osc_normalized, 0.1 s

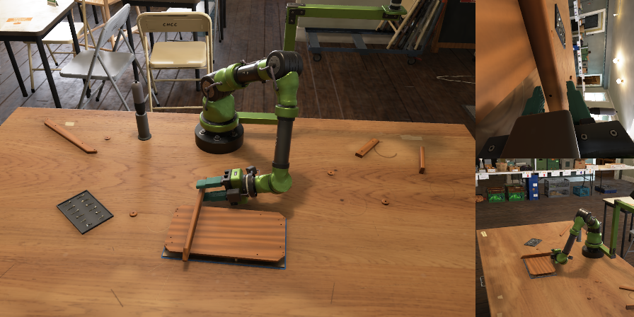R 310 -17 41, -5 -97 -25, -1 -25 97, 38. Camera 1166 121 830, -79 -4 -61, -6 100 1

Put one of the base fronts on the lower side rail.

[0.001, 0.003, 0.005, 0.128, -0.016, 0.001, 0.19]
